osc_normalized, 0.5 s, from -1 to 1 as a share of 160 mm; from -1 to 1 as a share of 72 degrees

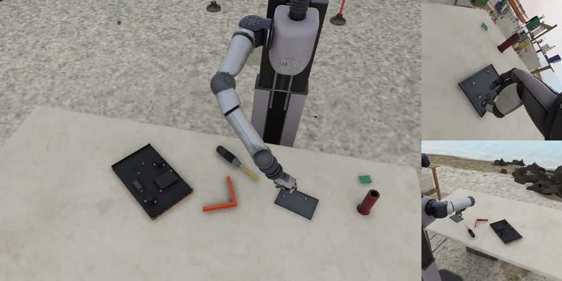R 505 53 49, -1 1 -100, 10 99 1, 3, tips 15 28 91, 15 50 92, 5 37 62, -9 34 55. Base. Camera 1225 -71 1125, -64 -14 -76, -21 98 -1

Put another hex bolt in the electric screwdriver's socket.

[0.037, 0.030, -0.260, -0.081, 0.008, -0.054, 0.93, 0.000, 0.000, 0.000, 0.000, 0.000, 0.000, 0.000, 0.000, 0.000, 0.000, 0.000, 0.000, 0.000, 0.000, 0.000]
